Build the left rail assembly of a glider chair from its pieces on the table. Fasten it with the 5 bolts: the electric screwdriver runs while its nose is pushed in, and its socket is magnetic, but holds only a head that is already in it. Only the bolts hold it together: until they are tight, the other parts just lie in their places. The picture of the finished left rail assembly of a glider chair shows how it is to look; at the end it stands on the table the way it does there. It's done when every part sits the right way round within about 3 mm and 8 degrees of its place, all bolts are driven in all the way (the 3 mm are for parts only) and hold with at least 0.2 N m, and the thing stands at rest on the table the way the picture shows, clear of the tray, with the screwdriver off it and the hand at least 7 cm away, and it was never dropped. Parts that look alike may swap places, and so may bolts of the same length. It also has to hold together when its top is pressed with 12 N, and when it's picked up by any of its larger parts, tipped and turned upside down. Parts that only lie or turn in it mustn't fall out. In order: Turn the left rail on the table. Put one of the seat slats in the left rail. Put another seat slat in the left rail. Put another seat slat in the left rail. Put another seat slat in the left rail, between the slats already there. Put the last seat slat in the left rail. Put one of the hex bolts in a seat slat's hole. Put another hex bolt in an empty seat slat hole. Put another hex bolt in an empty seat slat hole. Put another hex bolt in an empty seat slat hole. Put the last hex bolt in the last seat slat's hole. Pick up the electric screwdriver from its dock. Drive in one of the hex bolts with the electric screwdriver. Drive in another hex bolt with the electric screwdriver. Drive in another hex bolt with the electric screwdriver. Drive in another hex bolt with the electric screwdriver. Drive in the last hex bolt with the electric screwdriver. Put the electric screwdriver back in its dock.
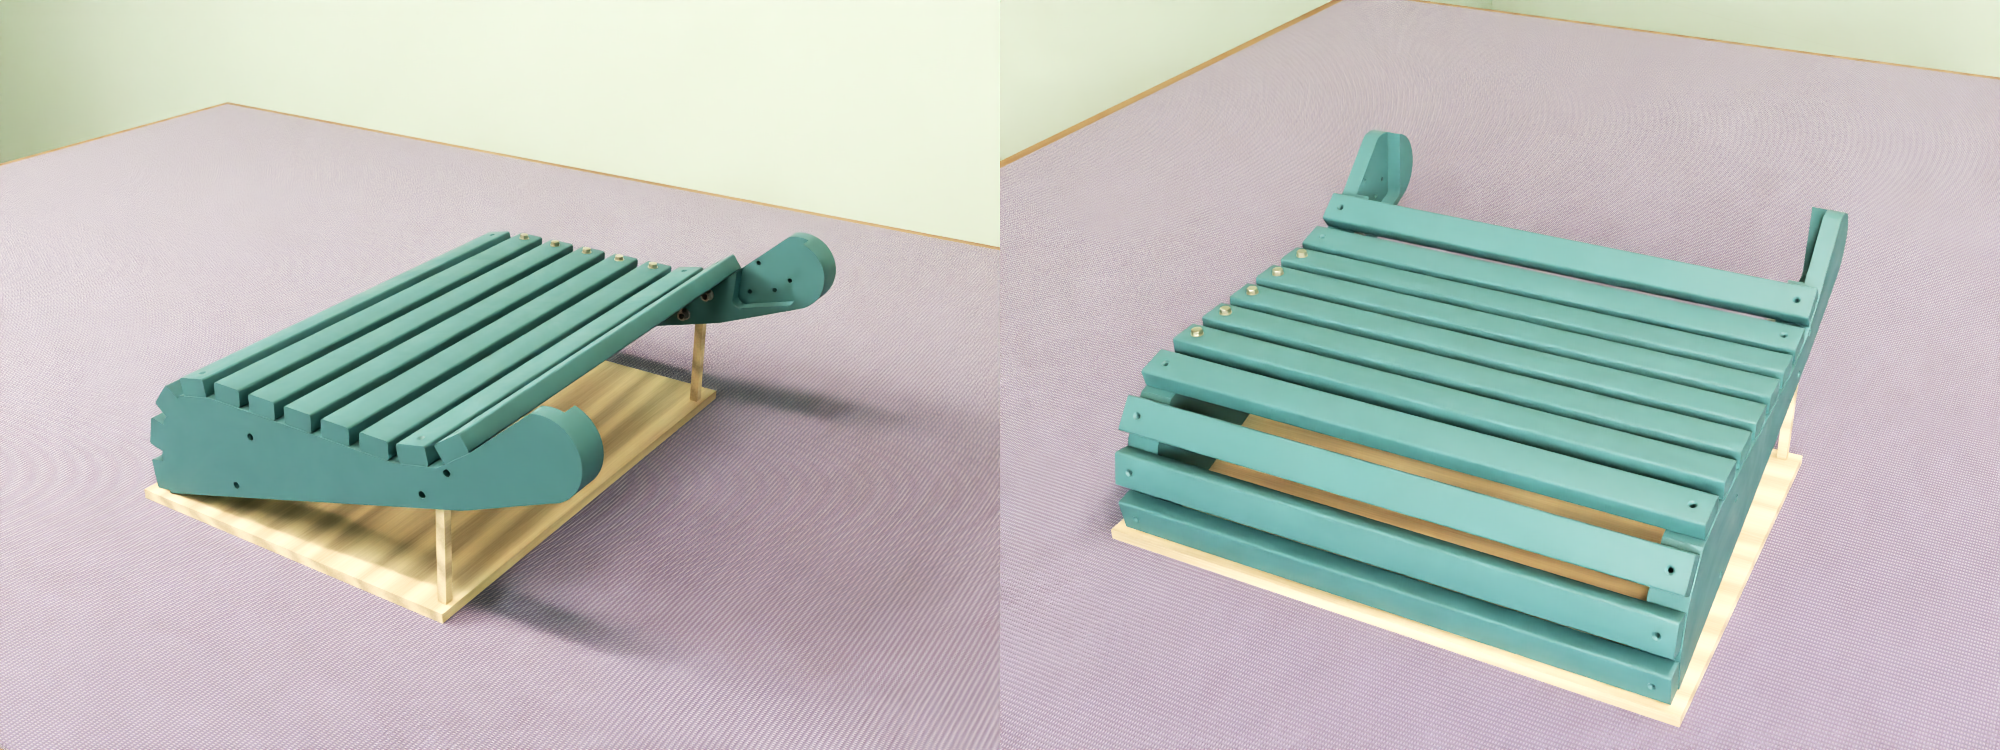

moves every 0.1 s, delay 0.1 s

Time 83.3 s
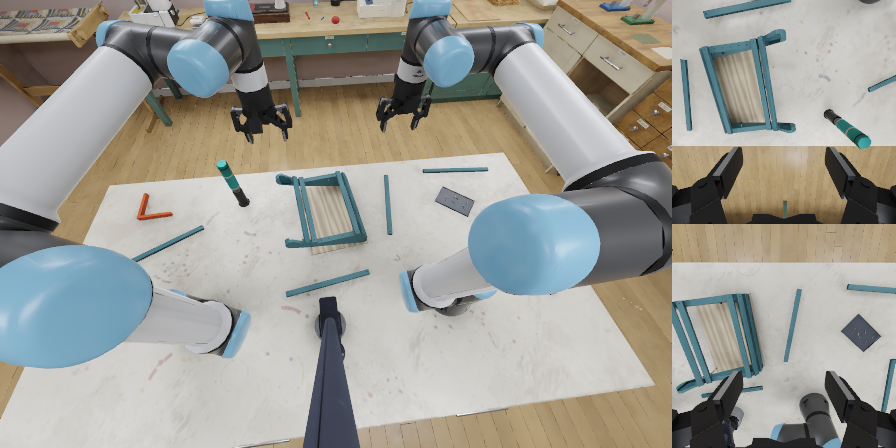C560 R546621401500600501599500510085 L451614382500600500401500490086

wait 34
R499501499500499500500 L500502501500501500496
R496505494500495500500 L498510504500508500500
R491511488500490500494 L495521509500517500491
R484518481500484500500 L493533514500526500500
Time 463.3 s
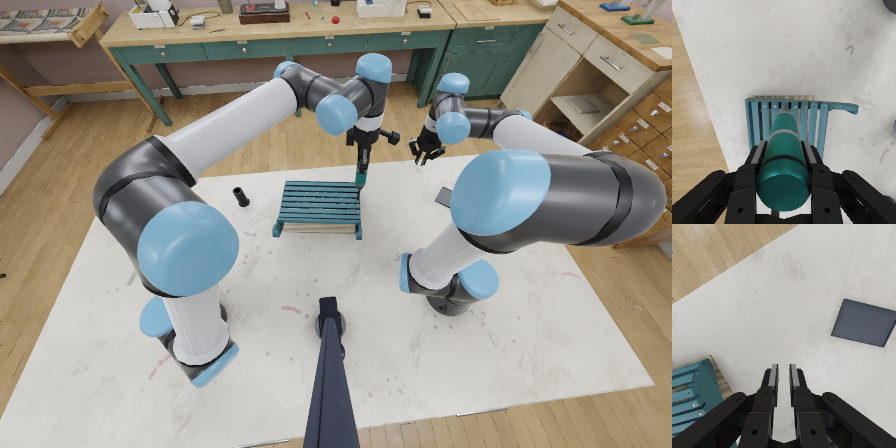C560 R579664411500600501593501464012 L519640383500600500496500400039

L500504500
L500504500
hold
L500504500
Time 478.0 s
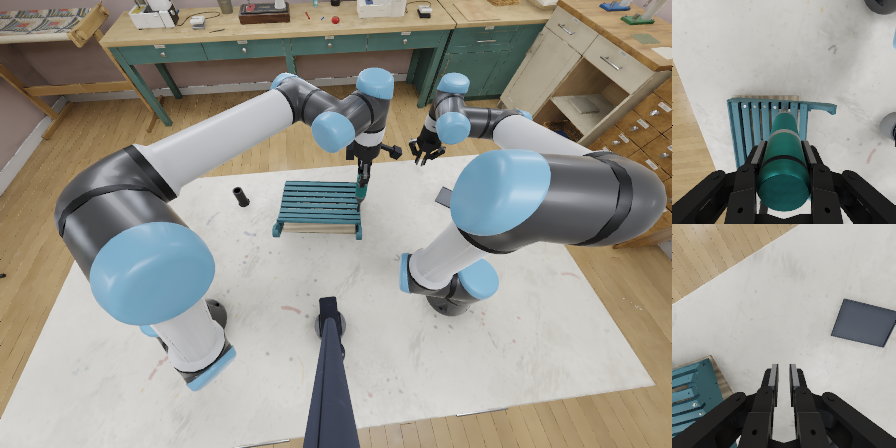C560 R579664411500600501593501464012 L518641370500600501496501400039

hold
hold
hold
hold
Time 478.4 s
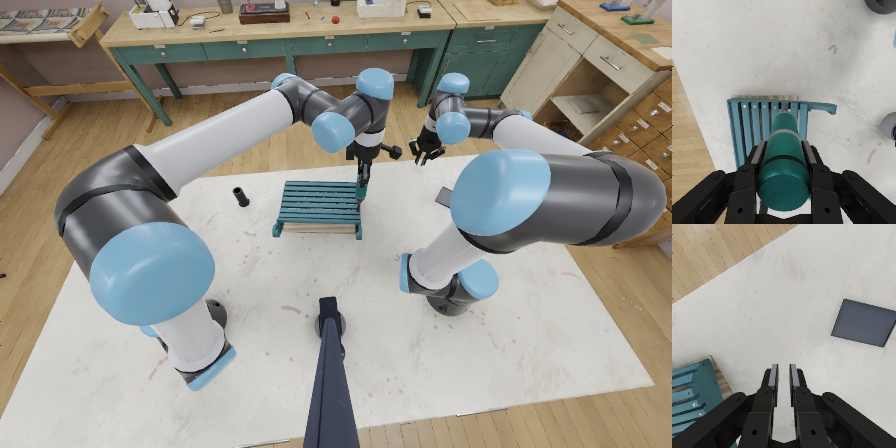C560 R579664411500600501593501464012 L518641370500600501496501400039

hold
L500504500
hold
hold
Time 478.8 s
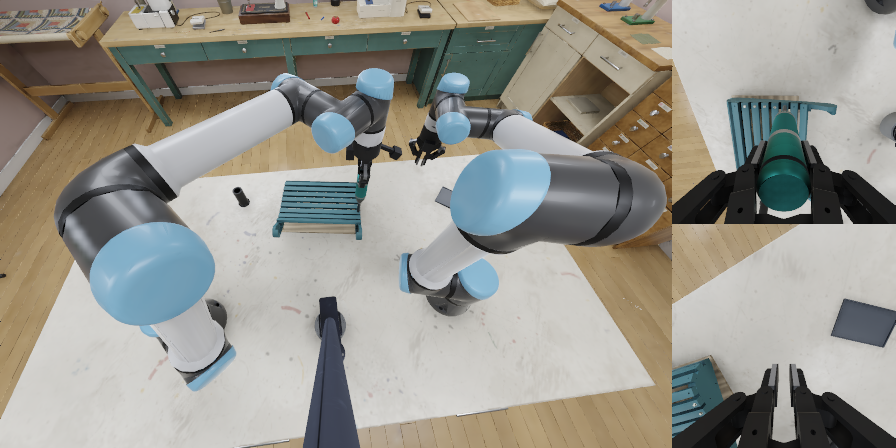C560 R579664411500600501593501464012 L518641370500600501496501400039

L500504499
hold
L500504500
L500504500
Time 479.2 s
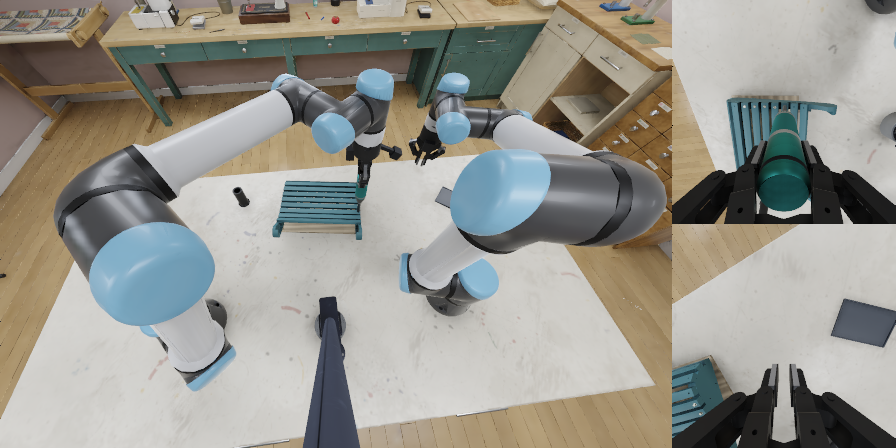C560 R579664411500600501593501464012 L518641370500600501496501400039

hold
L500505500
hold
L500504500
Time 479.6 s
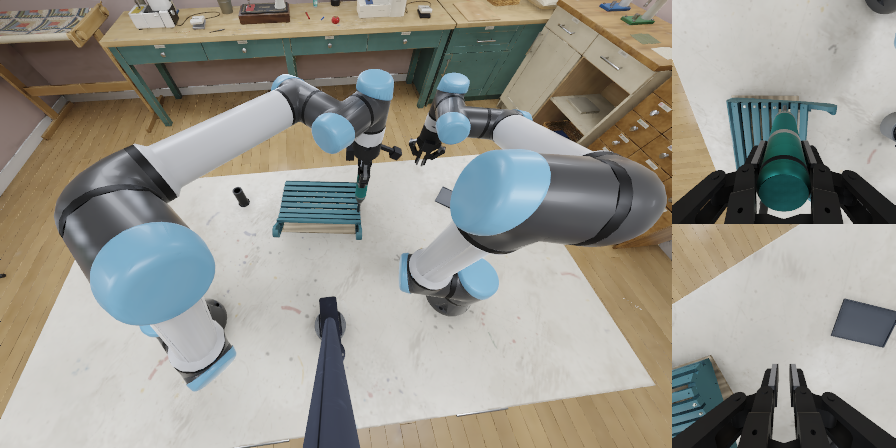C560 R579664411500600501593501464012 L518641370500600501496501400039

hold
hold
L500504499
hold
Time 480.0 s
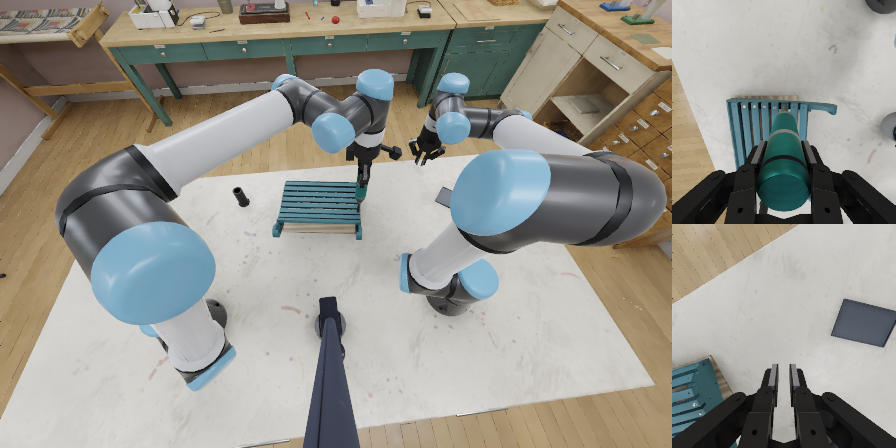C560 R579664411500600501593501464012 L518641370500600501496501400039

hold
L500504500
hold
L500505500
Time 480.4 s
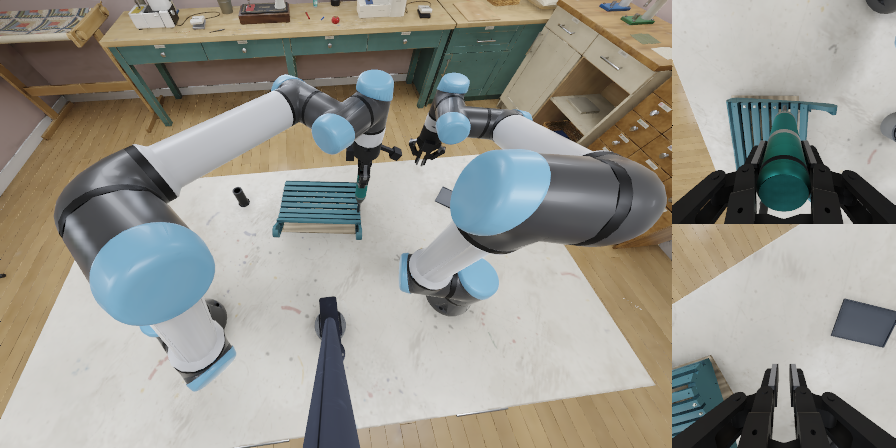C560 R579664411500600501593501464012 L518641370500600501496501400039

hold
L500504500
hold
hold
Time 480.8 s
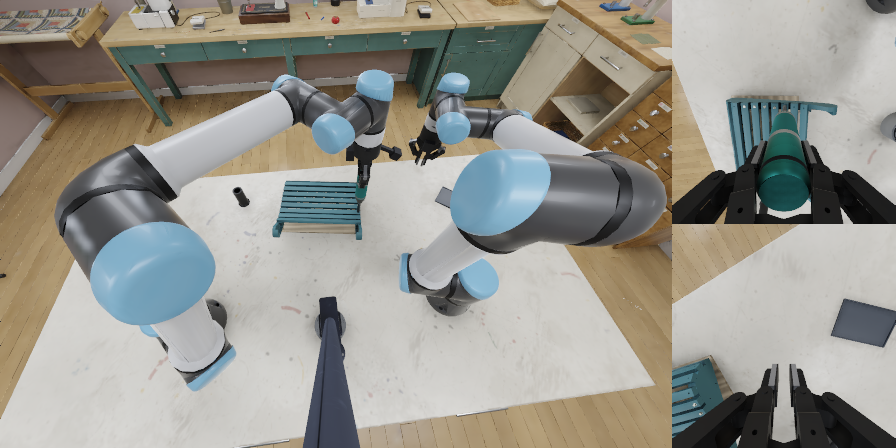C560 R579664411500600501593501464012 L518642370500600501496501400039

hold
L500504499
hold
L500504500
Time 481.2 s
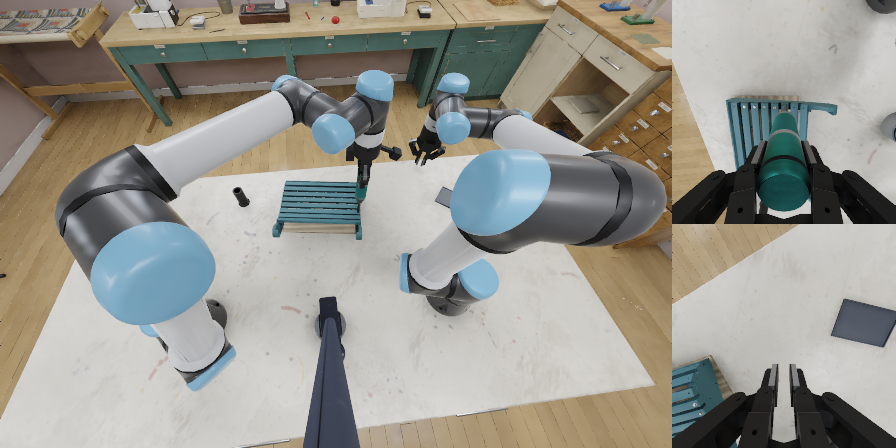C560 R579664411500600501593501464012 L518642370500600501496501400039

hold
L500505500
hold
hold
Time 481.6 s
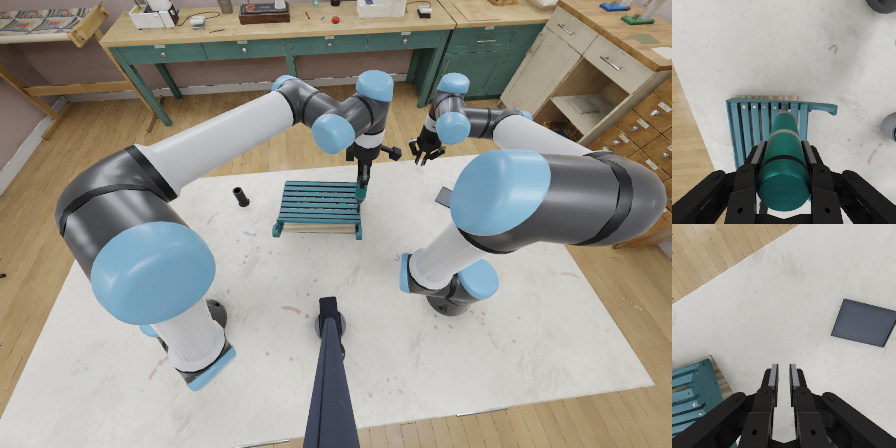C560 R579664411500600501593501464012 L518642370500600501497501400039

hold
hold
hold
hold
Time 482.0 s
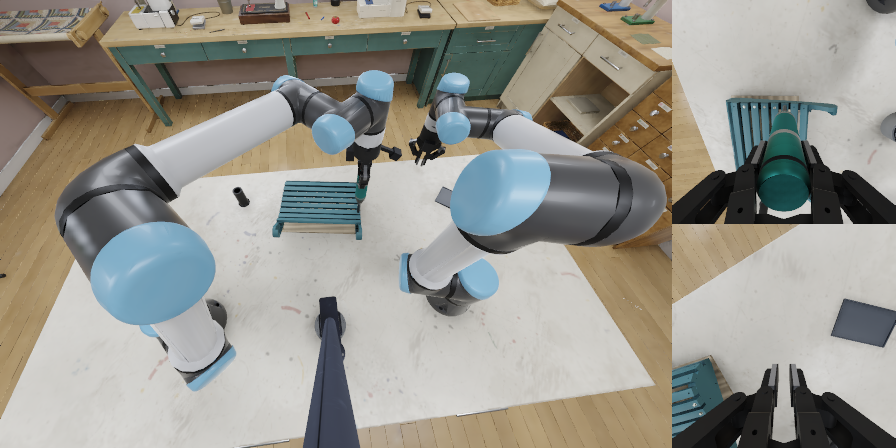C560 R579664411500600501593501464012 L518642370500600501496501400039

hold
hold
hold
hold
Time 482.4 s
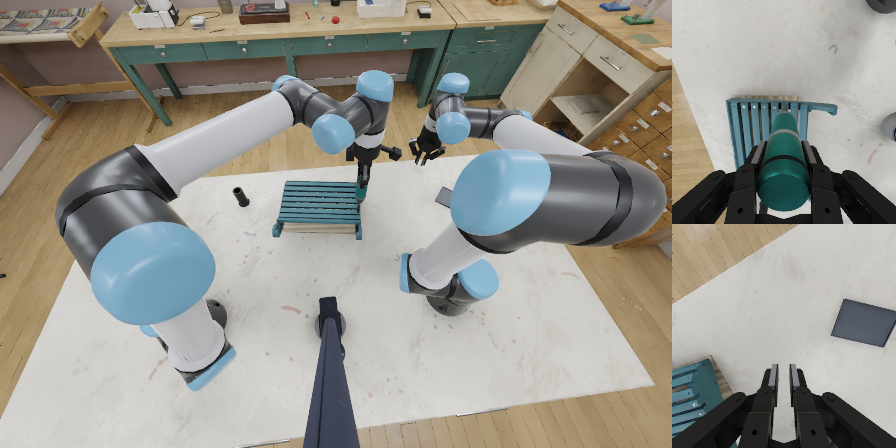C560 R579664411500600501593501464012 L518642370500600501496501400039

hold
hold
hold
hold
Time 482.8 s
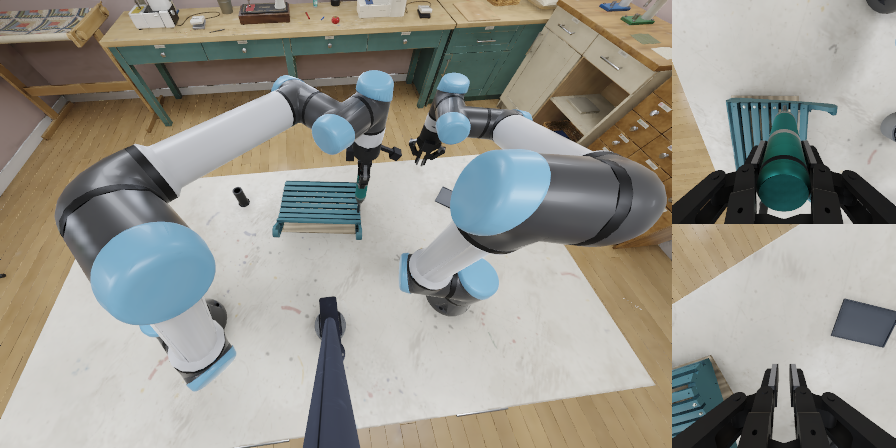C560 R579664411500600501593501464012 L518642370500600501496501400039

hold
hold
hold
hold
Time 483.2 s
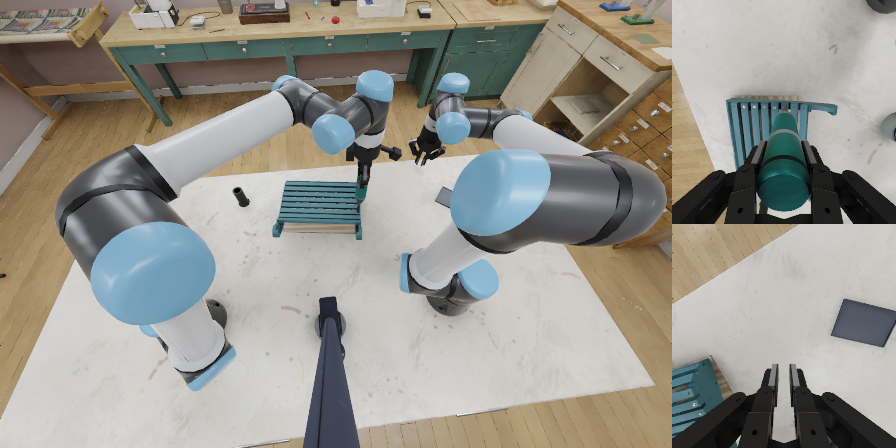C560 R579664411500600501593501464012 L518642370500600501496501400039

hold
hold
hold
hold
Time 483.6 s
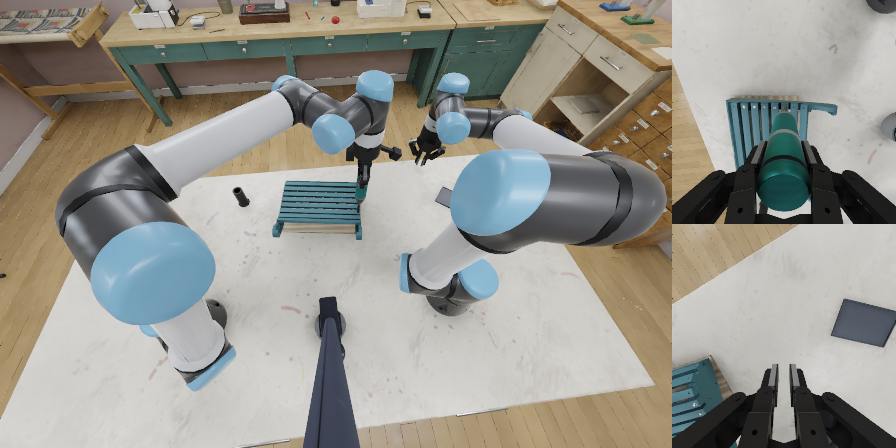C560 R579664411500600501593501464012 L518642370500600501496501400039

hold
hold
hold
hold
